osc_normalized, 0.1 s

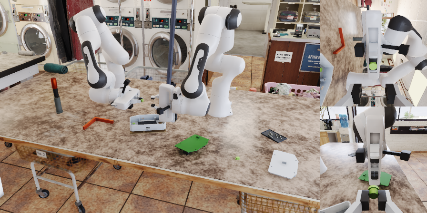R 489 -15 229, -1 100 0, 100 1 0, 11. L 491 63 230, -1 -100 -1, 0 -1 100, 32. Camera 1658 477 808, -85 -28 -44, -31 95 0

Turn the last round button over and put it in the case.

[0.000, 0.000, 0.000, 0.000, 0.000, 0.000, 0.81, -0.004, -0.022, 0.000, 0.000, 0.000, 0.000, 0.20]
